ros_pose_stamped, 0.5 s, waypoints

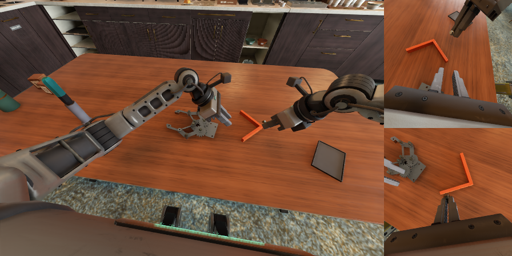R 438 -217 888, 31 28 -91, 61 -79 -3, 5. L 441 -75 891, 0 -71 -71, -100 0 0, 22. Base. Head 8 52. Camera 114 10 1241, 61 8 -79, 14 -99 0
right_pose: {position: {x: 0.4378, y: -0.2169, z: 0.8879}, orientation: {x: -0.926, y: -0.312, z: -0.198, w: 0.083}}
right_gripper: {position: 0.0047}
left_pose: {position: {x: 0.4411, y: -0.0747, z: 0.8907}, orientation: {x: 0.652, y: -0.654, z: 0.271, w: 0.270}}
left_gripper: {position: 0.0222}
base: {forward: 0.0000, left: 0.0000, turn_left: 0.000}
head: {pan: 0.138, tilt: 0.909}

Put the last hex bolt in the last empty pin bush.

right_pose: {position: {x: 0.4390, y: -0.1530, z: 0.8730}, orientation: {x: -0.795, y: -0.547, z: -0.206, w: 0.159}}
right_gripper: {position: 0.0000}
left_pose: {position: {x: 0.4413, y: -0.0747, z: 0.8911}, orientation: {x: 0.652, y: -0.655, z: 0.271, w: 0.270}}
base: {forward: -0.0001, left: 0.0000, turn_left: 0.000}
head: {pan: 0.138, tilt: 0.907}
